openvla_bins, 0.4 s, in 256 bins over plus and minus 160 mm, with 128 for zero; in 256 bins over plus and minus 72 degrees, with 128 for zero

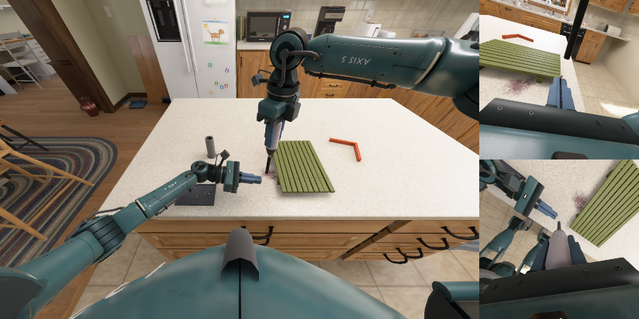R 93 -58 445, 0 71 71, 66 -53 53, 33. L 67 74 581, 98 15 11, -3 70 -71, 2. Base. Head 0 45. Camera 549, 0 -71 -71

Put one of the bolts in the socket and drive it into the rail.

128 128 128 128 128 128 1 136 127 127 128 131 125 1 128 128 128 128 128
